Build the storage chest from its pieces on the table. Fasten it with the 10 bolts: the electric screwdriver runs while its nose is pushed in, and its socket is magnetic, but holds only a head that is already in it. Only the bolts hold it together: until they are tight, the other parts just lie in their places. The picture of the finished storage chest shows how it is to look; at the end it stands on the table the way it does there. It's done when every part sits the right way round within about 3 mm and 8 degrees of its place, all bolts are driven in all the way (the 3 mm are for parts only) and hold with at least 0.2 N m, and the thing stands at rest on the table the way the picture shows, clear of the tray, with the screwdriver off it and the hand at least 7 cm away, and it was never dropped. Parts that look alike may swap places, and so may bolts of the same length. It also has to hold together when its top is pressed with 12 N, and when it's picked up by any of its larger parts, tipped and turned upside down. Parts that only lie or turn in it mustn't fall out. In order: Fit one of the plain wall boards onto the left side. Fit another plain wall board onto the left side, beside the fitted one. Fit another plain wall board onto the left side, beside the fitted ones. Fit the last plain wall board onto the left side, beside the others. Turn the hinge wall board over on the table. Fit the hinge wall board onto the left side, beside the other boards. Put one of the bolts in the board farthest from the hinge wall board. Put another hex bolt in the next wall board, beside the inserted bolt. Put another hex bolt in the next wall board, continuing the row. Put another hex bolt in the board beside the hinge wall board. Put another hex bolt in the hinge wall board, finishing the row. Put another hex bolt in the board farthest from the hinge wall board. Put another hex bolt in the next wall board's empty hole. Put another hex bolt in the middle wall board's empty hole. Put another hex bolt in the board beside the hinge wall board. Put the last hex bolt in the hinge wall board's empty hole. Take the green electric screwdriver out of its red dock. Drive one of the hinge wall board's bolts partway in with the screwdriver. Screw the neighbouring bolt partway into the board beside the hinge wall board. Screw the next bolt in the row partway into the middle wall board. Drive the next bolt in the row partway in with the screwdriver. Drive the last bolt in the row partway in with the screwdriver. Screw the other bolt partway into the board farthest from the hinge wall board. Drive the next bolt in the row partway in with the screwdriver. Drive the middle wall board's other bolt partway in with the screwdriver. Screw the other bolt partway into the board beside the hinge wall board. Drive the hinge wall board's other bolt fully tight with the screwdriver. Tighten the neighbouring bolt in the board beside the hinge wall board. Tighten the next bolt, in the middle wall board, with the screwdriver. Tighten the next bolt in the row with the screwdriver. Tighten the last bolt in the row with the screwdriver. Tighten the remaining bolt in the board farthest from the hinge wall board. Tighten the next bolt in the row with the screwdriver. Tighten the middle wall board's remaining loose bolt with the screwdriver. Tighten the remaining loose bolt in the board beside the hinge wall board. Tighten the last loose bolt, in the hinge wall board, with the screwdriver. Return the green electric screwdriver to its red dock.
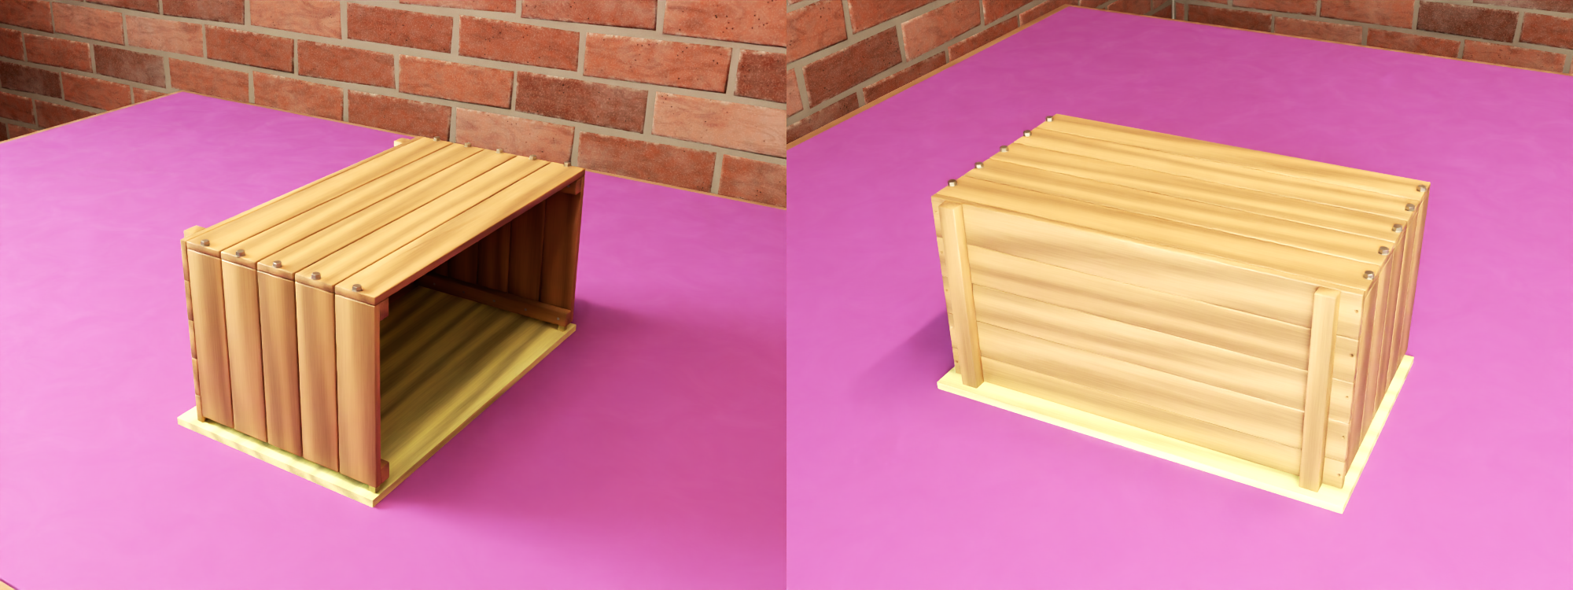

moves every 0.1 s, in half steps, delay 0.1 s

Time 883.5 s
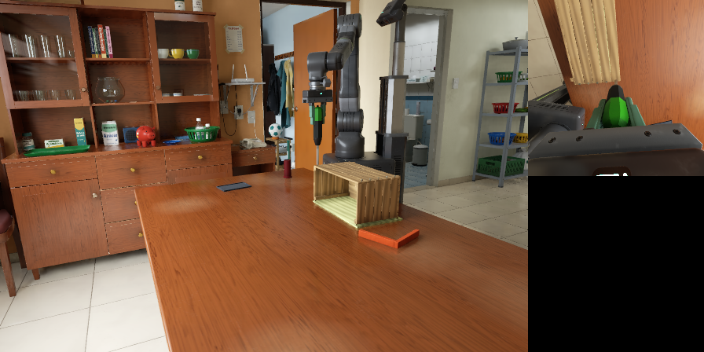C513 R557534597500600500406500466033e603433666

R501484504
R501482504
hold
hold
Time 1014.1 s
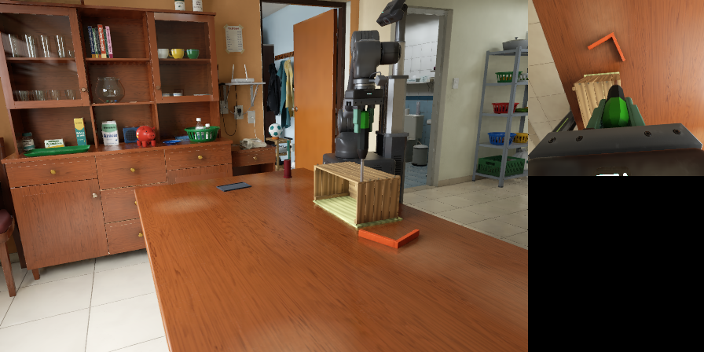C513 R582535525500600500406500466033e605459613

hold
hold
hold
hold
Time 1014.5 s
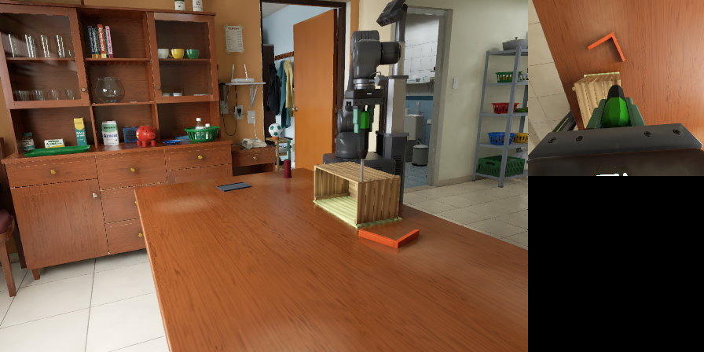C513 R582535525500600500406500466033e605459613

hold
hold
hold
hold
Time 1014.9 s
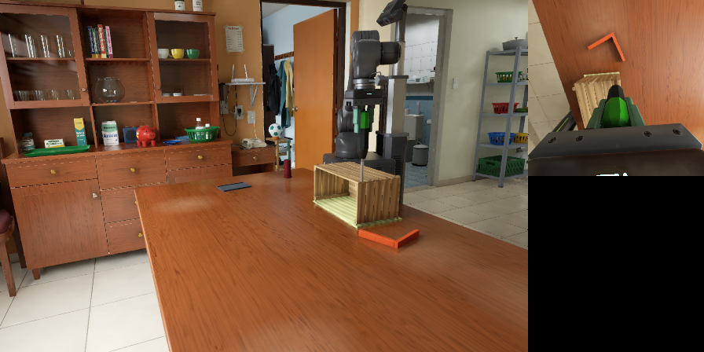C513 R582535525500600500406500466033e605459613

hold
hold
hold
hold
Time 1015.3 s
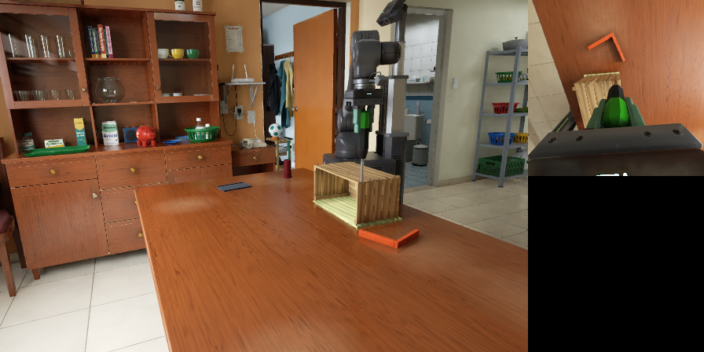C513 R582535525500600500406501466033e605459613

R500502503
R500496503
R500494503500498500500
R499498501500492500500
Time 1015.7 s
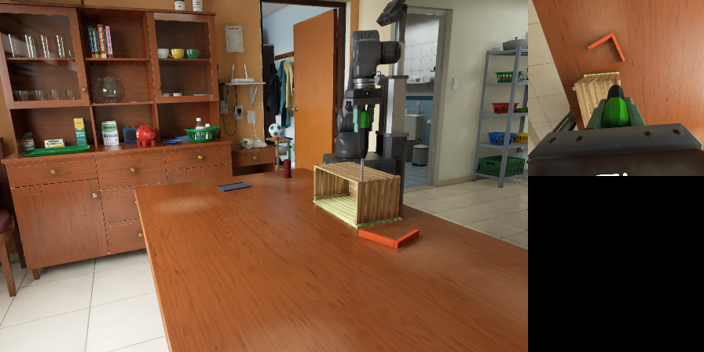C513 R582535525500600500406500466033e605458613

R500494503500492500500
R500486503
R500482503500502500500
R500484503500506500500
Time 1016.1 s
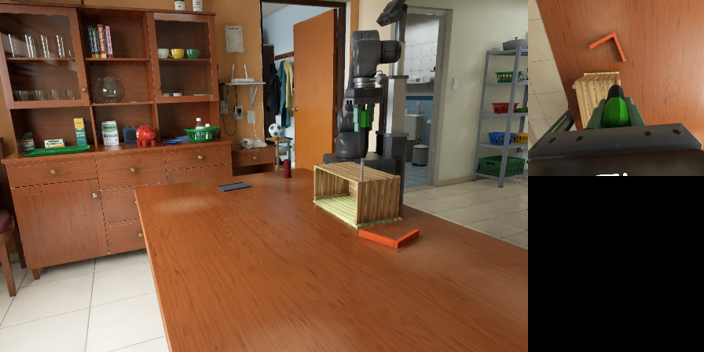C513 R582533525500600500407501462033e605458614

R500492503500508500500
hold
hold
hold
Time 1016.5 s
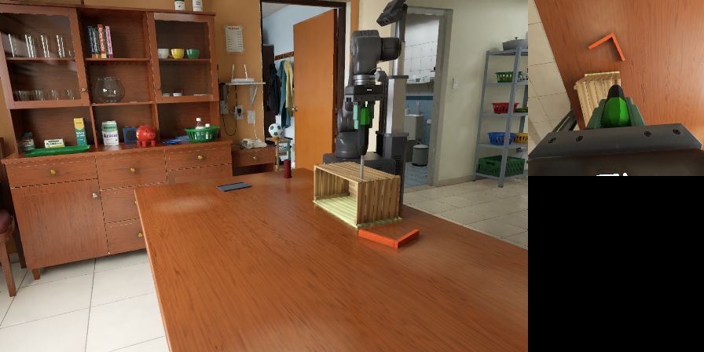C513 R582532525500600501406501466033e605458614

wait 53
R509494506
R517492508
R527488513
R533486513
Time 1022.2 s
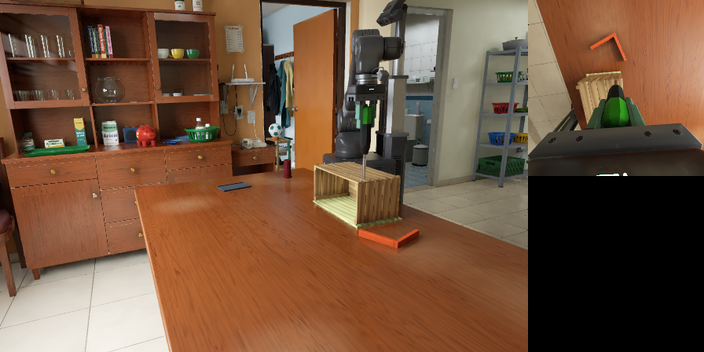C513 R586532526500600501406501466033e607457615

R525490511
R517498508
R509506506
R501510504
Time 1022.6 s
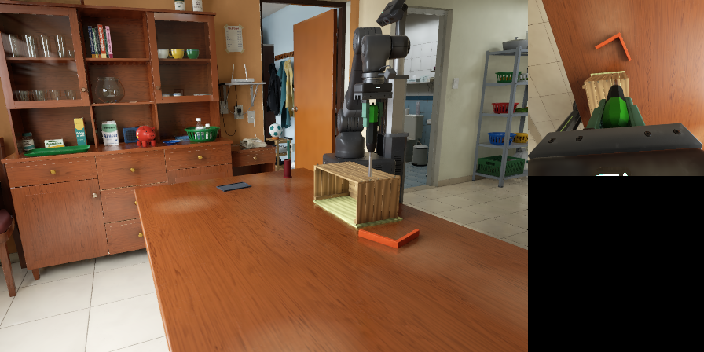C513 R590532528500600501406501466033e609455617

R499508504
R500506503
R500502503
R500502503
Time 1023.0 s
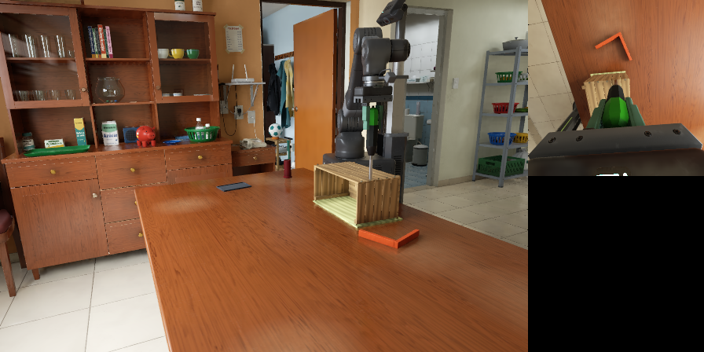C513 R590533528500600500406500466033e609455617

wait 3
R500502503
hold
R499504501
hold
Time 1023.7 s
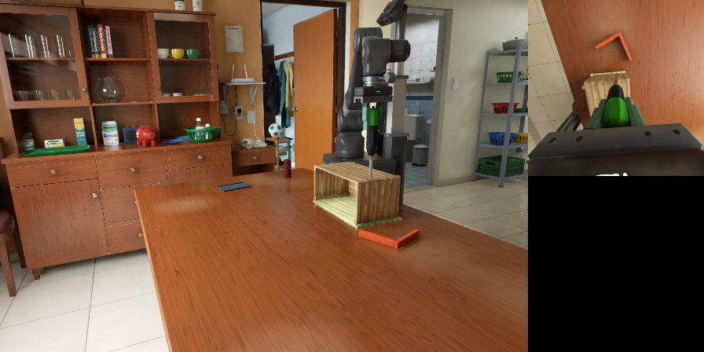C513 R590534528500600500406500466033e609456617

hold
hold
R499502504500500500500
R499504504
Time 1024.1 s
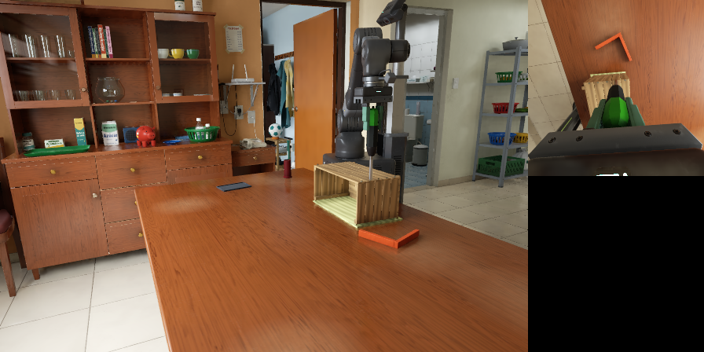C513 R590534528500600500406500466033e609455617

R500506503
R500508503
R500510503
R499510501
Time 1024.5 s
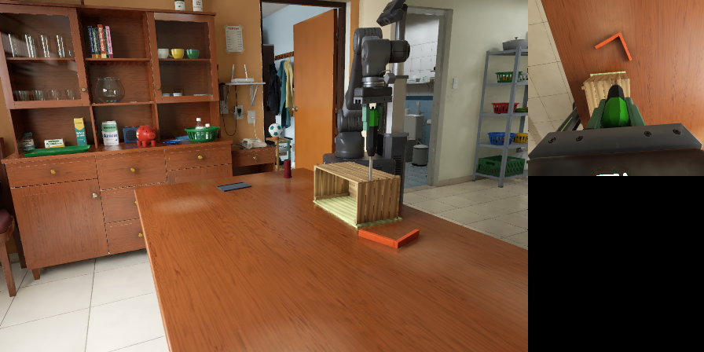C513 R590535528500600500406501466033e609456616

hold
R499508501
hold
hold
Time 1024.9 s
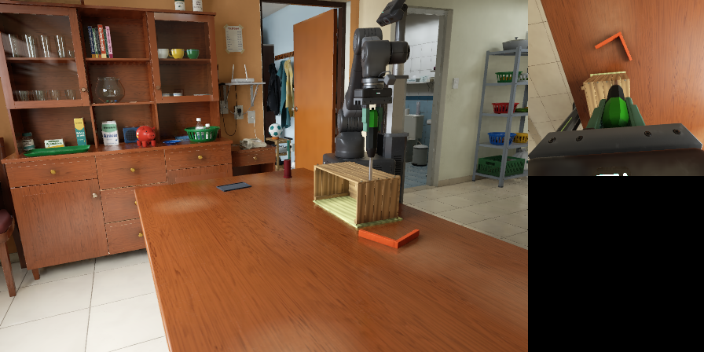C513 R590535528501600500406501466033e609456616

hold
hold
R500508503
hold
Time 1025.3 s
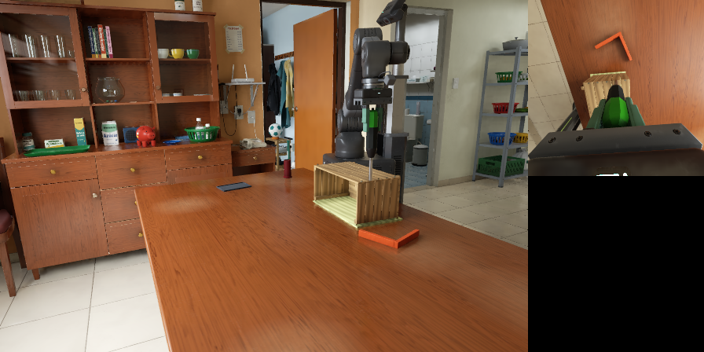C513 R590535528501600500406501466033e609456616

hold
hold
hold
hold
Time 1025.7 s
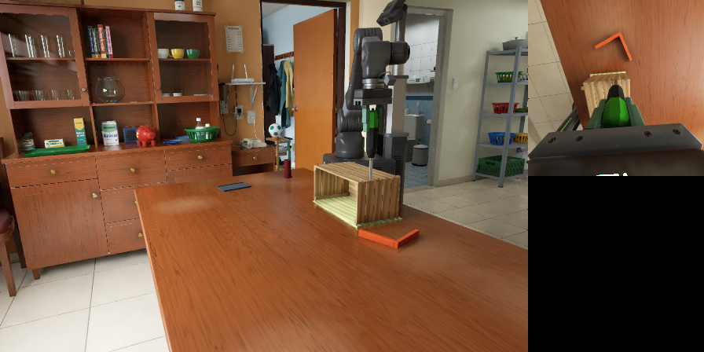C513 R590535528500600500406501466033e609456616

hold
hold
R497506503
hold
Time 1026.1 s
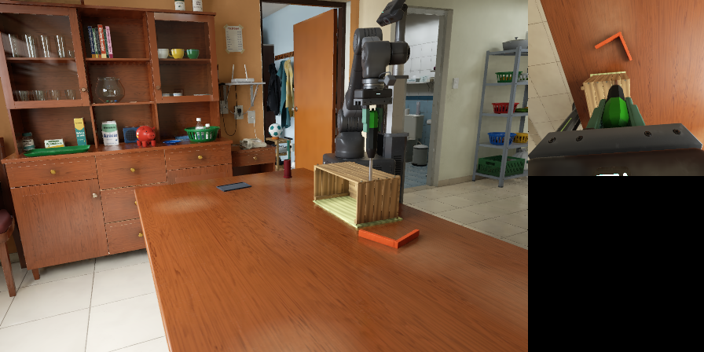C513 R590535528500600500406501465033e609456616

hold
R499506501
hold
hold
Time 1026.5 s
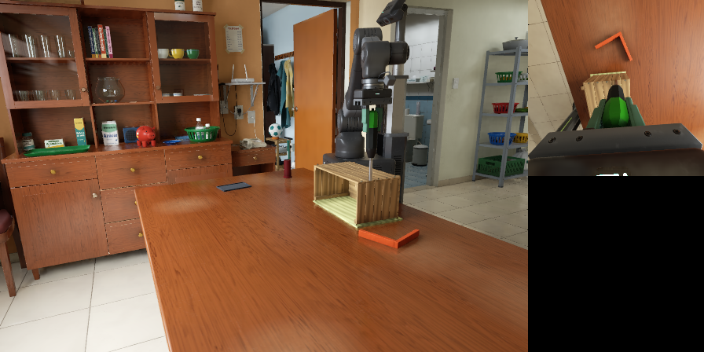C513 R590535528501600500406501466033e609456616

hold
hold
hold
hold
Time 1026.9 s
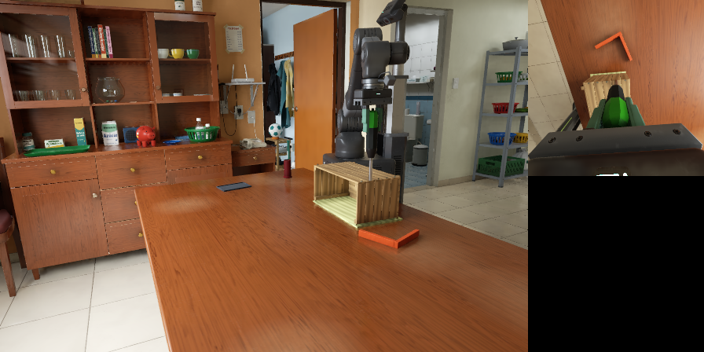C513 R590535528501600500406501466033e609456616

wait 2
R499504501
R499498501
R500496503499498501500
R500496503499494501500
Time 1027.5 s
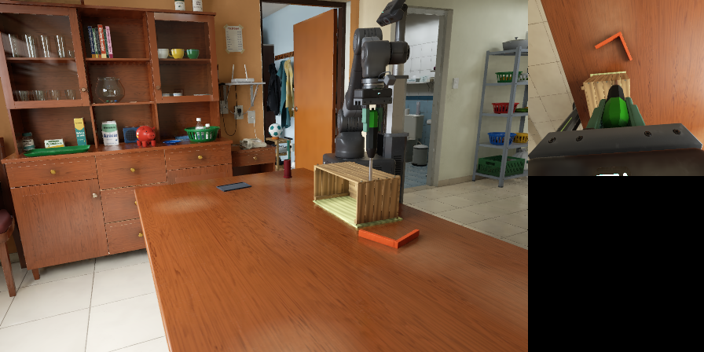C513 R590535528500600500406501465033e609456616

R499496501500492500500
R499490501
R499484501
R500482503499506501500
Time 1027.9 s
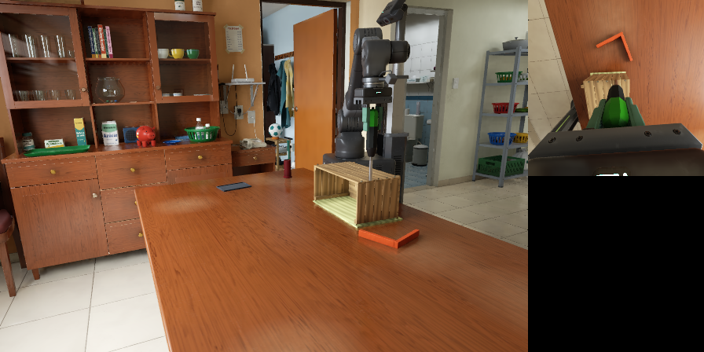C513 R590534528501600501407501462033e609456617

R500490503499508501500
hold
R499496501499502499500
hold
